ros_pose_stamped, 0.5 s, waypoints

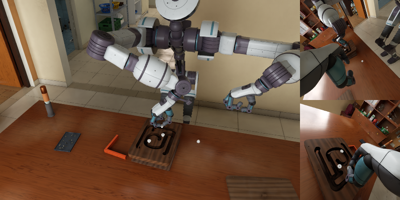R 570 15 130, 0 0 -100, 50 -87 0, 3, tips 24 40 133, 27 71 135, 9 55 81. L 544 379 276, 0 0 -100, 1 100 0, 15, tips 24 -33 133, 26 -83 135, 9 -54 92. Base. Camera 1540 244 971, -79 -24 -56, -27 96 -2
right_pose: {position: {x: 0.5703, y: 0.0153, z: 0.1301}, orientation: {x: 0.966, y: 0.259, z: -0.002, w: 0.001}}
right_gripper: {position: 0.0029}
right_thumb: {thumb_x: 0.0241, thumb_y: 0.0397, thumb_z: 0.1335}
right_index: {index_x: 0.0274, index_y: 0.0706, index_z: 0.1353}
right_middle: {middle_x: 0.0088, middle_y: 0.0554, middle_z: 0.0807}
left_pose: {position: {x: 0.5440, y: 0.3785, z: 0.2755}, orientation: {x: 0.006, y: 1.000, z: 0.000, w: 0.001}}
left_gripper: {position: 0.0155}
left_thumb: {thumb_x: 0.0243, thumb_y: -0.0328, thumb_z: 0.1332}
left_index: {index_x: 0.0256, index_y: -0.0834, index_z: 0.1353}
left_middle: {middle_x: 0.0087, middle_y: -0.0540, middle_z: 0.0925}
base: {forward: 0.0000, left: 0.0000, turn_left: 0.000}

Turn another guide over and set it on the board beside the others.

right_pose: {position: {x: 0.5708, y: -0.0124, z: 0.1180}, orientation: {x: 0.966, y: 0.258, z: -0.003, w: 0.001}}
right_gripper: {position: 0.0006}
right_thumb: {thumb_x: 0.0249, thumb_y: 0.0428, thumb_z: 0.1320}
right_index: {index_x: 0.0277, index_y: 0.0664, index_z: 0.1331}
right_middle: {middle_x: 0.0088, middle_y: 0.0552, middle_z: 0.0812}
left_pose: {position: {x: 0.5441, y: 0.3787, z: 0.2744}, orientation: {x: 0.007, y: 1.000, z: 0.000, w: 0.001}}
left_gripper: {position: 0.0156}
left_thumb: {thumb_x: 0.0244, thumb_y: -0.0326, thumb_z: 0.1332}
left_middle: {middle_x: 0.0088, middle_y: -0.0540, middle_z: 0.0923}
base: {forward: 0.0001, left: 0.0000, turn_left: 0.000}
